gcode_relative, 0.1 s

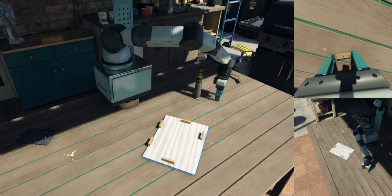R 302 484 19, 0 0 -100, 45 -89 0, 57. Camera 930 -479 697, -69 47 -55, 56 83 1

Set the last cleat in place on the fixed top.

G4 P0
